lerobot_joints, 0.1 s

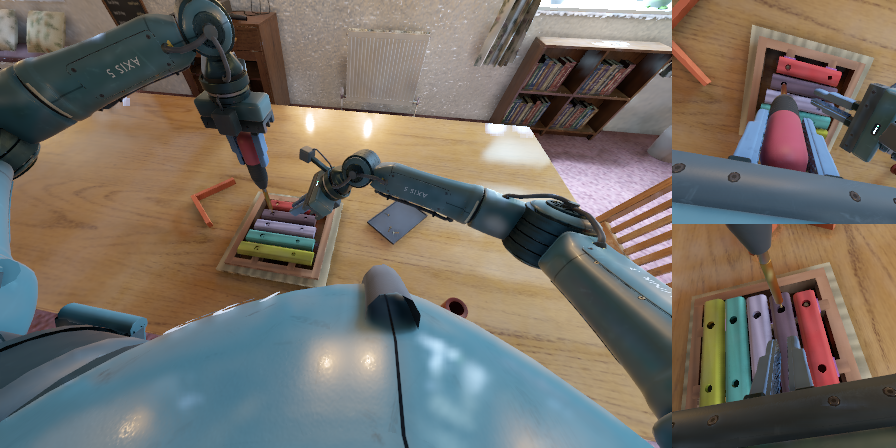R joints 66 8 -83 81 -95 47 -26, 448 175 76, 0 72 -70, 100 0 0, 10. L joints 89 53 -76 105 -87 103 -128, 449 247 214, 0 0 -100, 0 -100 0, 35. Torso joints 338. Base. Camera 103 13 497, 59 11 -80, 18 -98 0
{"right_j1.pos": 66.5, "right_j2.pos": 8.0, "right_j3.pos": -82.9, "right_j4.pos": 80.7, "right_j5.pos": -95.1, "right_j6.pos": 46.8, "right_j7.pos": -26.2, "right_grip.pos": 9, "left_j1.pos": 88.9, "left_j2.pos": 53.2, "left_j3.pos": -75.9, "left_j4.pos": 104.7, "left_j5.pos": -87.3, "left_j6.pos": 102.9, "left_j7.pos": -128.1, "left_grip.pos": 32, "t1.pos": 337.7, "forward.pos": 0.0, "left.pos": 0.0, "turn_left.pos": 0.0}

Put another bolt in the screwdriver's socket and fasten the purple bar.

{"right_j1.pos": 66.3, "right_j2.pos": 8.0, "right_j3.pos": -83.0, "right_j4.pos": 80.8, "right_j5.pos": -95.2, "right_j6.pos": 46.7, "right_j7.pos": -26.3, "right_grip.pos": 9, "left_j1.pos": 88.9, "left_j2.pos": 53.2, "left_j3.pos": -75.9, "left_j4.pos": 104.7, "left_j5.pos": -87.3, "left_j6.pos": 102.9, "left_j7.pos": -128.1, "left_grip.pos": 0, "t1.pos": 337.8, "forward.pos": 0.0, "left.pos": 0.0, "turn_left.pos": 0.0}
